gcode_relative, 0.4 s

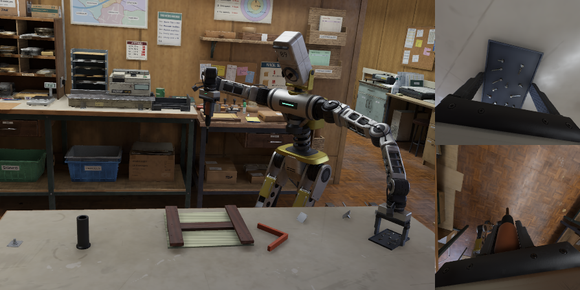R 422 -260 1086, 0 0 -100, 0 -100 0, 35. L 286 698 773, 0 0 -100, -2 -100 0, 96. Base. Camera 1776 1291 1515, -65 -71 -28, -75 66 6

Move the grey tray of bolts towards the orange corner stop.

T1 G91 G1 X0.0 Y0.0 Z0.0 A0.0 B0.0 C0.0 S24.6
T2 G91 G1 X-0.6 Y-2.9 Z21.1 A0.0 B0.0 C0.0 S85.7
